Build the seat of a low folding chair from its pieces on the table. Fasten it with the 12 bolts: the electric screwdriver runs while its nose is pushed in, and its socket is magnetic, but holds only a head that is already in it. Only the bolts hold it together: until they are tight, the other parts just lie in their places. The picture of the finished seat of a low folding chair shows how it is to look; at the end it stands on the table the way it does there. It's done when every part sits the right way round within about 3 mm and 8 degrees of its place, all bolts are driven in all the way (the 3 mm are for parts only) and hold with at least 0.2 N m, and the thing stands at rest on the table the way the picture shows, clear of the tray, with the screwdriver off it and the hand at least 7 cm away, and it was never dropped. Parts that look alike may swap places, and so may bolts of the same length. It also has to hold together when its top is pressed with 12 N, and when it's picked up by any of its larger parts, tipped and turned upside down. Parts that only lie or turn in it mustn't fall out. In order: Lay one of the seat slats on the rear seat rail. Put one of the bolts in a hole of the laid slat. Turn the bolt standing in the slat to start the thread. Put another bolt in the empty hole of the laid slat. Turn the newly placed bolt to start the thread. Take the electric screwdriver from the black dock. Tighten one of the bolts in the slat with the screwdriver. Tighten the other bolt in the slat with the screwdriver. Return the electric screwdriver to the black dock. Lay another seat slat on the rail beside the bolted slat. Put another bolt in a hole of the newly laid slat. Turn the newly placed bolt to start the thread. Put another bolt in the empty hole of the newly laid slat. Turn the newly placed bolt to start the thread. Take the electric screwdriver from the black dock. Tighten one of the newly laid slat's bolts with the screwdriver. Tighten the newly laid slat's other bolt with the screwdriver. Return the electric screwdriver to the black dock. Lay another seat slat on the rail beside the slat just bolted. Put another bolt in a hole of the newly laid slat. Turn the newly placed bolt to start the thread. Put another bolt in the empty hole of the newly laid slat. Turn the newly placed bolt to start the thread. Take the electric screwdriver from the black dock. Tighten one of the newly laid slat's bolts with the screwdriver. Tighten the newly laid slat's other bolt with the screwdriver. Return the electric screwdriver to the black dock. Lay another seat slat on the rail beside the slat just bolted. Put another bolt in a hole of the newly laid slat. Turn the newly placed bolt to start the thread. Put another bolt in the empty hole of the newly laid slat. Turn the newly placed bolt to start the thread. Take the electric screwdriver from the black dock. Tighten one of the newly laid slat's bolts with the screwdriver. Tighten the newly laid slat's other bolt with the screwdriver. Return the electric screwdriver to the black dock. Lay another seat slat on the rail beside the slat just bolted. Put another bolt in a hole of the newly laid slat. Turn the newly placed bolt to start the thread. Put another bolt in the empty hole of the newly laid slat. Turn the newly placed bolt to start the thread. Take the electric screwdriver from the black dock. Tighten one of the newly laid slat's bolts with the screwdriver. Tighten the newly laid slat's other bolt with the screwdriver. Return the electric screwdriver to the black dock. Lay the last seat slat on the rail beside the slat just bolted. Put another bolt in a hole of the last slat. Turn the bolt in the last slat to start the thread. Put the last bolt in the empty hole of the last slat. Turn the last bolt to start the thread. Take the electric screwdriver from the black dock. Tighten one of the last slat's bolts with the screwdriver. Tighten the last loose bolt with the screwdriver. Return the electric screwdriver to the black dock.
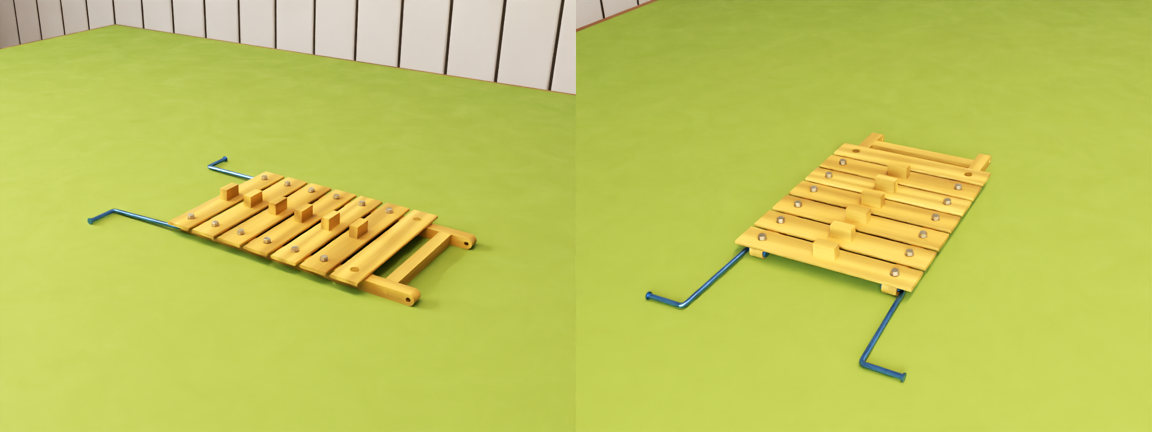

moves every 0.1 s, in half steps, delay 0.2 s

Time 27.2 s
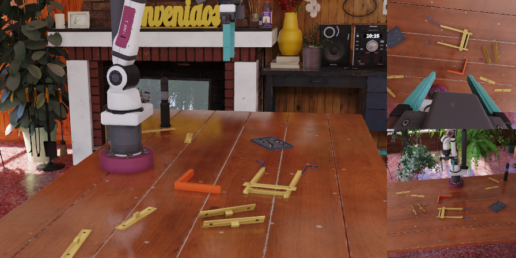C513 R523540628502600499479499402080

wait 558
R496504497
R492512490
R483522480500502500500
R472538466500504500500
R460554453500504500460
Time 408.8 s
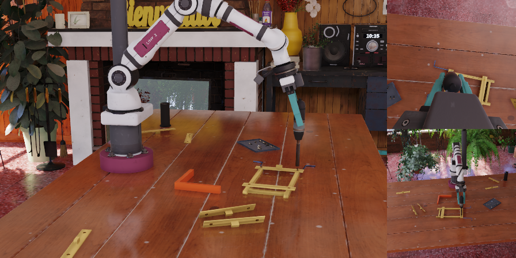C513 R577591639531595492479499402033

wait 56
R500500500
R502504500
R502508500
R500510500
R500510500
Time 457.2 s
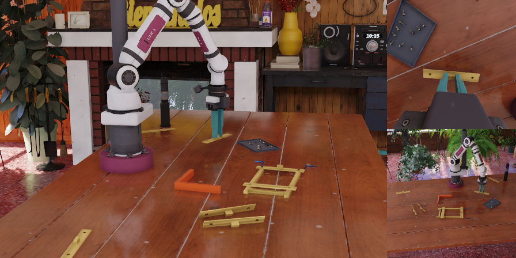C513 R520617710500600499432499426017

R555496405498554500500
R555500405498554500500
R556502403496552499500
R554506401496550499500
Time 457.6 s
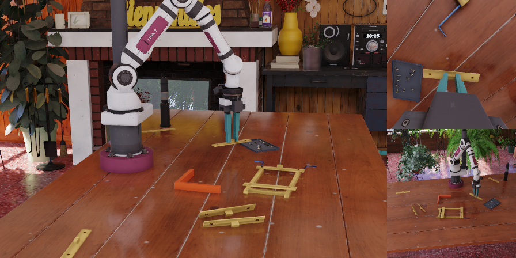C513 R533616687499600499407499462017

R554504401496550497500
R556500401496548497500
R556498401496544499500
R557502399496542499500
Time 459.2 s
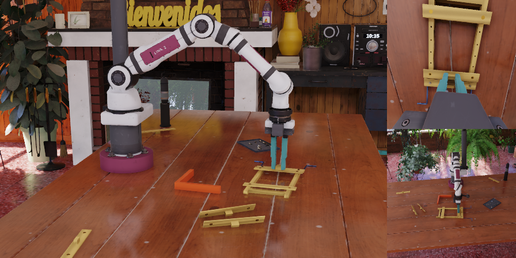C513 R562624639498600498405498532017

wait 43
R500502500
R500504500
hold
hold
R500502500
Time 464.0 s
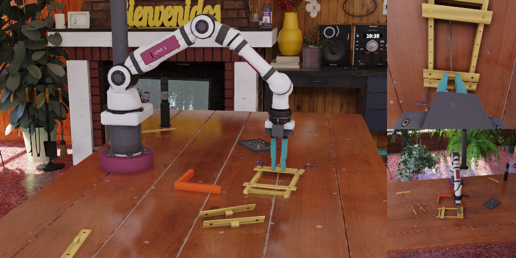C513 R562625639498600498405498532017

hold
hold
R500502500
hold
hold
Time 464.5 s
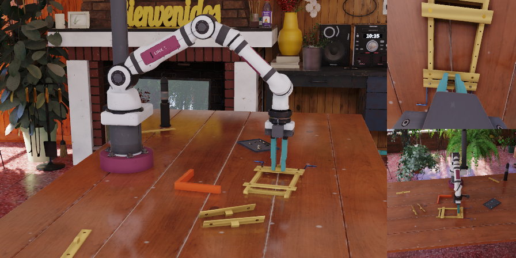C513 R562625639498600498405498532017

R500502500
hold
hold
R500504500
hold
hold
R500502500
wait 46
R500502500500500500515
R500502500500500500509
R500500500
hold
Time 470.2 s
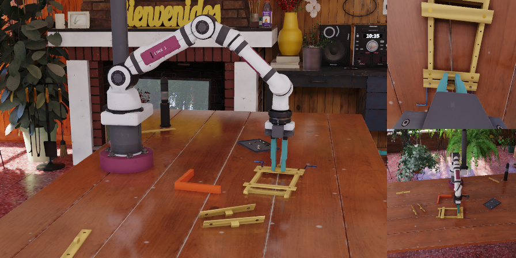C513 R562625639498600498405498532029

R500500500
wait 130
R500496500
R500490502
R500486500
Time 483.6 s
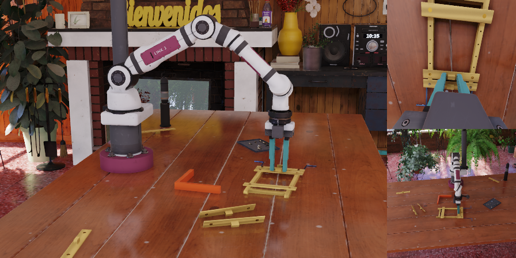C513 R562625639498600498405498532026

R498482502
R496478511500498500500
R493478527498492500500
R489482547498484500500
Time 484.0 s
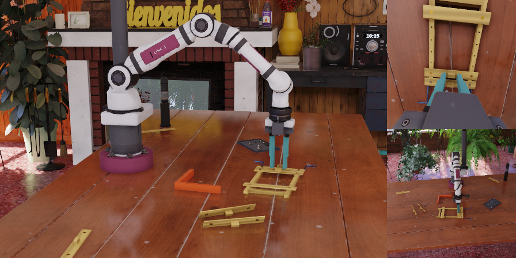C513 R562622639498600498405499533026

R484488568498476500496
R481494586498466500500
R477498595498458498496
R474504601498448498500
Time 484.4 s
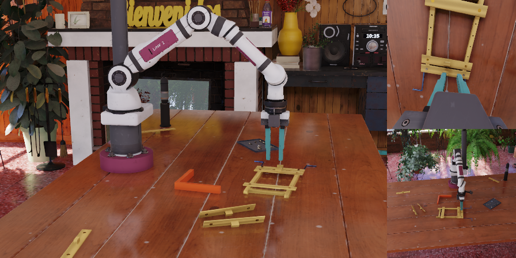C513 R560619649499600496402500522023

R473506605496442499496
R477506606496436499500
R483502609496432499496
R485502609496430497500
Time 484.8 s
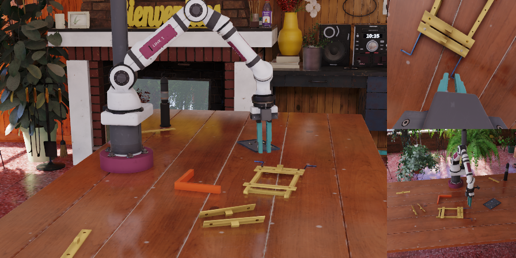C513 R553619673503600493402502480015

R485504609496430497500
R487504608496432499500
R491504606496436499500
R490508610498442498500
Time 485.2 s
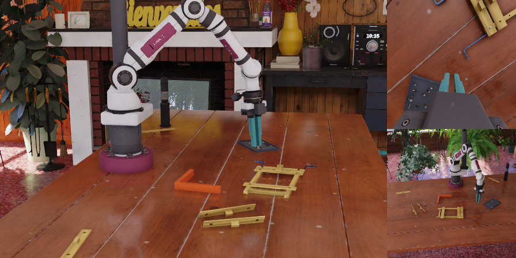C513 R550620695509599491424501435011

R491508608498450498503
R496508595498460500500
R499508579500470500500
R497512555502482498496
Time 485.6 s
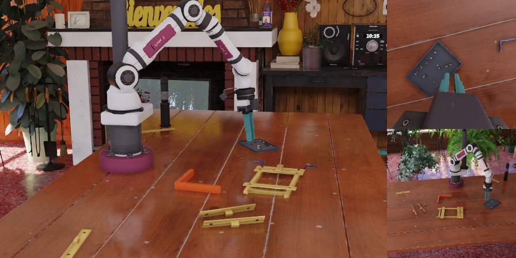C513 R548621714514599492453500412011

R496512530502490498500
R498514512
R499512504
R498510500
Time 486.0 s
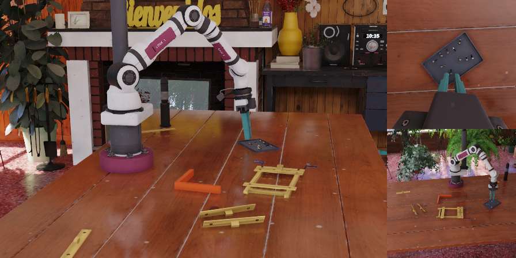C513 R547623726515599494467499406010

R498506498
hold
hold
hold
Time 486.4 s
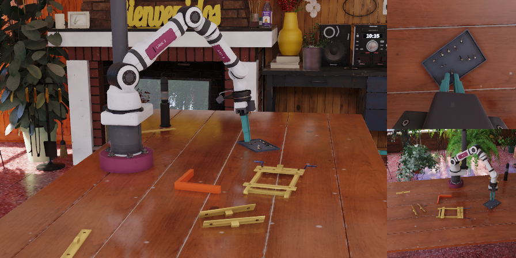C513 R547625726515599494467500406010

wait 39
R500502502
R500504502
R500506502500498500500
R500508500
R500510500
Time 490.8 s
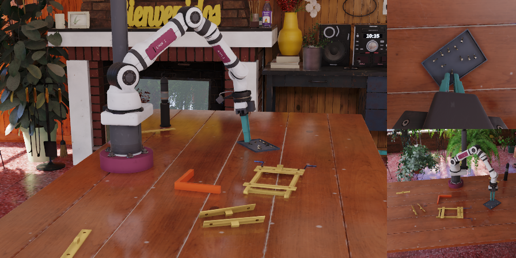C513 R547626726515599494467500406010

R500508498
R500506498
R500504500
hold
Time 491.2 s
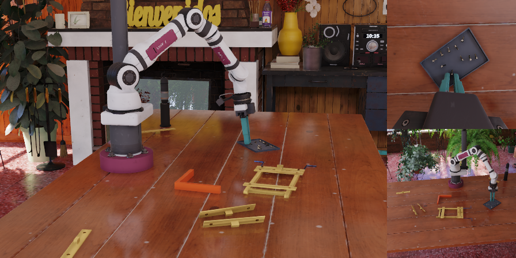C513 R547628726515599495468500405010

R500502500
R500502500500500500497
hold
hold
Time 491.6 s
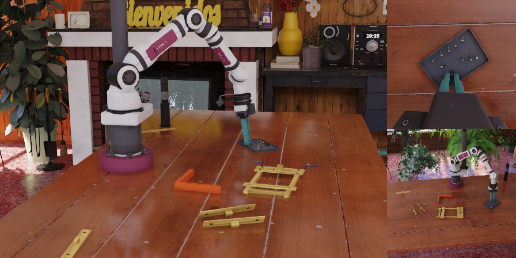C513 R547628726515599495468500405010

R500502500500500500497
hold
hold
hold
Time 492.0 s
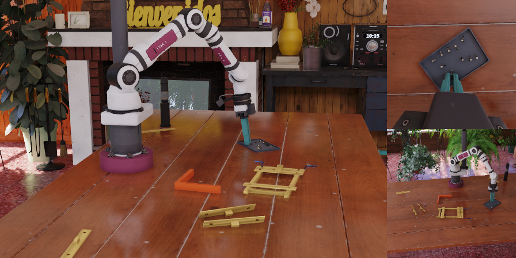C513 R547628726515599494468500405006

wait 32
R500500500
R500496500
R500492500
R500488500
R502484492498498502500
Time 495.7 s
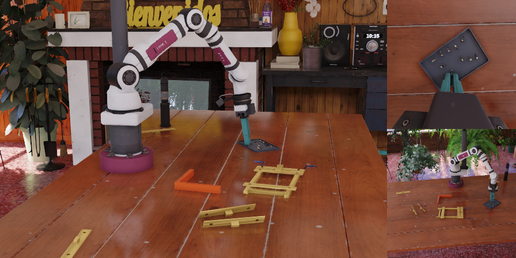C513 R547628726515599494468500405006

R505482483497494505500
R509482465494488511500
R513482445489480516500
R517482422481470523500
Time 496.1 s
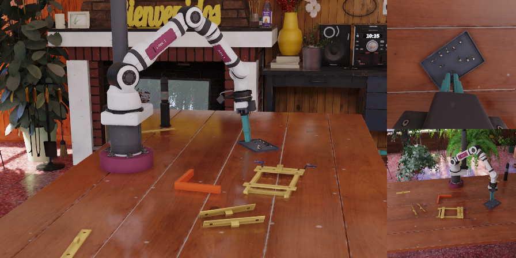C513 R547625725514599494470498405006

R521482402475462532500
R523484392470452539500
R524486389467446542500
R526488389464444546500
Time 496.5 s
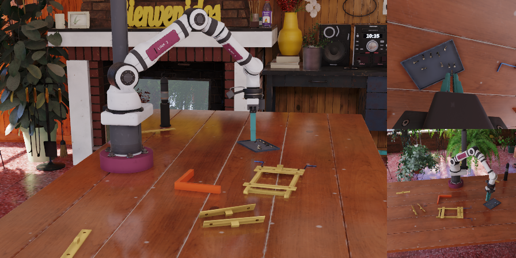C513 R552620706496598481497481402006

R528490389462442548500
R528490387460438547500
R531488386460438547500
R533490386462438548500
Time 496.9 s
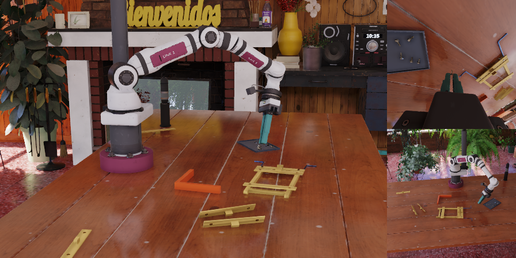C513 R557617685480588457539467414006

R532492390462440548500
R535492393462442546500
R541490396465444542500
R542494402468448537500
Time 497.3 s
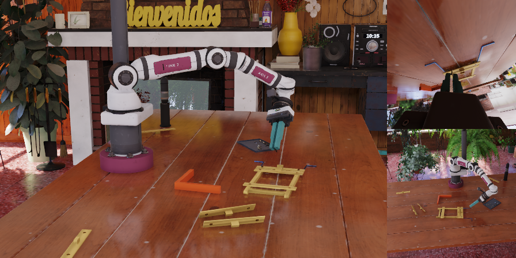C513 R565614659480562424585473455006

R539498408473454533500
R531506425479466524500
R525514444484476517500
R517520465492484511500
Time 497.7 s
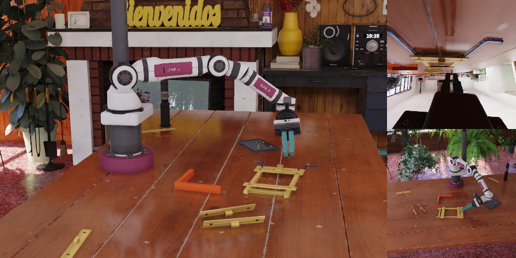C513 R573613638494542409599493491006

R509522484495490503500
R503520495498496500500
R502516498
R502510500
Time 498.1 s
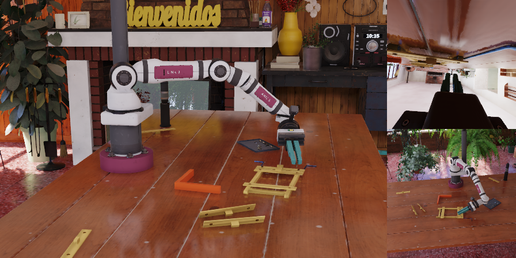C513 R576617632500537407600499500006

R502506500
hold
hold
hold
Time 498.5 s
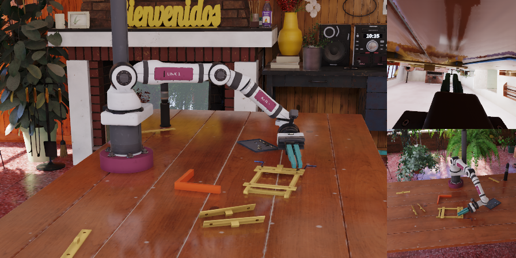C513 R576619632500536407600499500006

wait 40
R500500502
R502504502
R502508502
R500508500
R500508500
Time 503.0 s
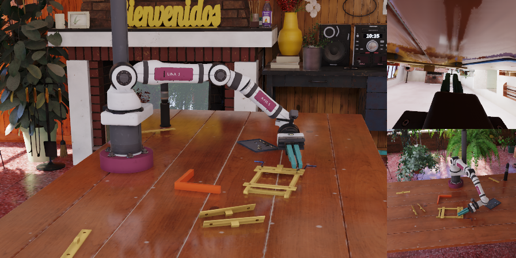C513 R577620632501536407600499500006

R500510500
R500508500
R500506500
R500506500
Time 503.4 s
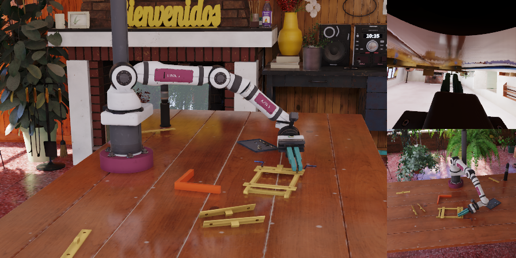C513 R577622632501536407600499500006

R500506500
hold
hold
R500504500
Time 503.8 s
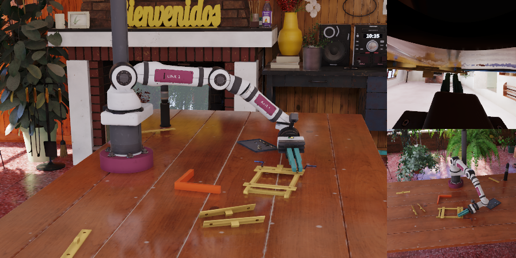C513 R577622632501536407600499500006

hold
hold
R500502500
hold
hold
R500504500
hold
hold
R500502500
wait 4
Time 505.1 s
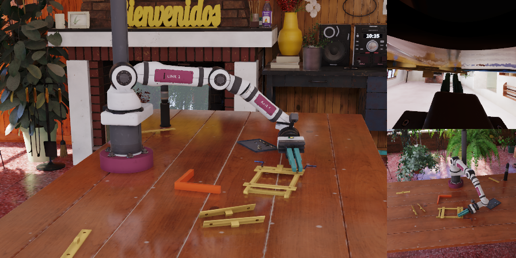C513 R577622632501536407600499500006

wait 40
R498502500500500500510
hold
hold
hold
hold
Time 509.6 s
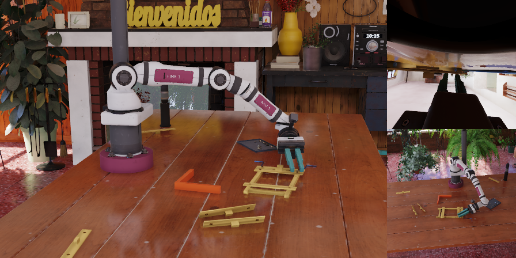C513 R576622632501536407600499500016

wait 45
R500498500
R500494500
R500490500
R500486500504498501500
R502486498509494504500
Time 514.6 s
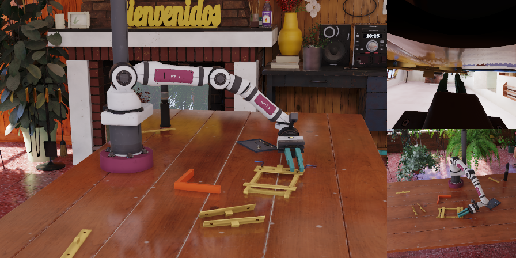C513 R576622632501536407600499500016

R503488496519490508504
R505494497534482515500
R505500497549474520500
R502504498562468525500
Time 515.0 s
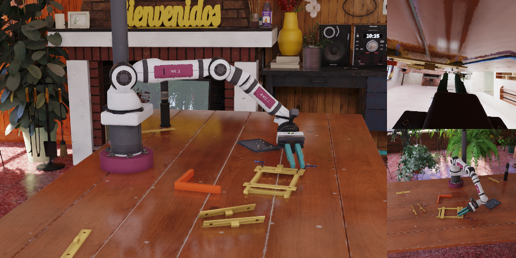C513 R577619632505546411600503507020

R502506502572464528500
R501506506572462528500
R499504506570462526500
R499502504566464525500
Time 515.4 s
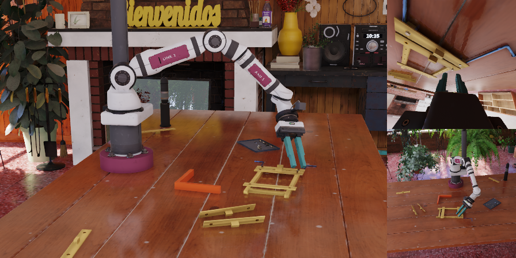C513 R578620631511577437595512530020

R501500504561466522500
R499504506552472516500
R497506504538480512500
R498510502523488509500
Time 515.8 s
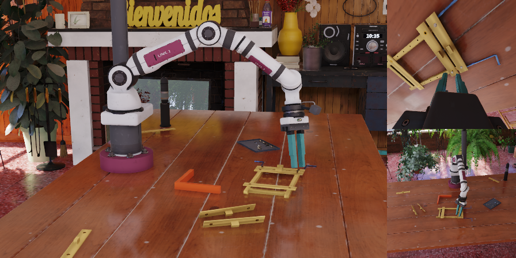C513 R578621632505598482581507558020

R498514500511494504500
R500514500
R500510500502500500500
hold
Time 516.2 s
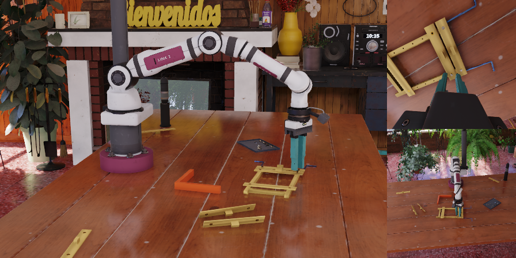C513 R577624633499600502574499567020

R500502500
hold
hold
hold
hold
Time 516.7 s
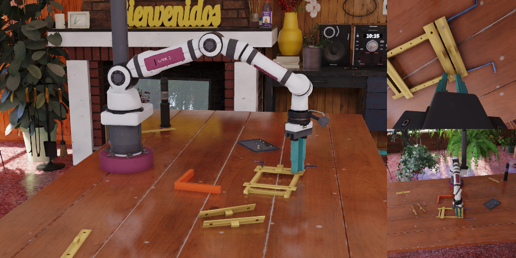C513 R577625633499600502574499567020

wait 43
R500502502500500500493
hold
hold
R500500500500500500495
hold
R500500500500500500497
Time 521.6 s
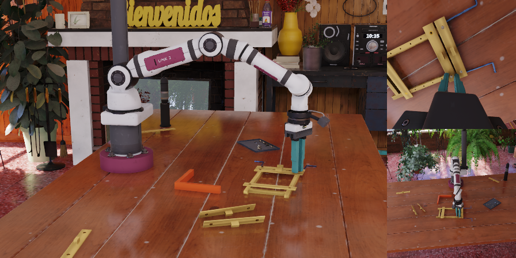C513 R577625633499600502574499567013

hold
hold
hold
R500500500500528500500
R500502500500574500500
